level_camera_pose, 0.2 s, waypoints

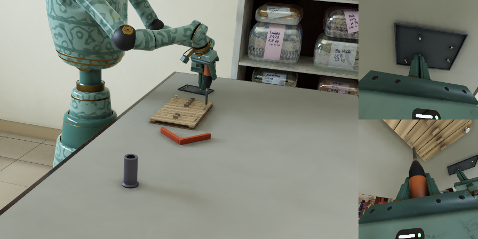R 154 487 1871, 33 89 32, -70 1 71, 37. L 146 628 2182, 0 100 0, -84 0 54, 2. Base. Camera 643, 2 34 94, 100 -6 0
R538622718533589532430501571037 L537657795500600500416500554002 B500500500

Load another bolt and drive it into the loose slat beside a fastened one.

R538623718533589532430501571000 L536657796500600500416500554005
